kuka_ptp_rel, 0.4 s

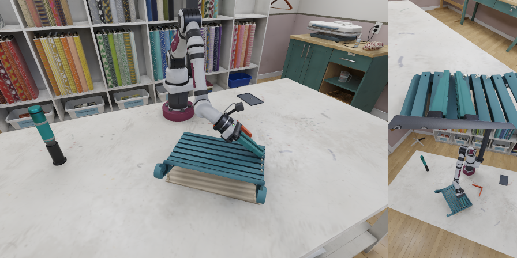R joints 8 46 109 98 53 10, 532 89 110, 62 58 -52, 70 -71 5, 11. Camera 926 -336 564, -75 35 -56, 42 91 0

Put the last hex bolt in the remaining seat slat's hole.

PTP_REL {A1 0.14, A2 -1.53, A3 0.56, A4 -1.24, A5 -0.22, A6 1.42}
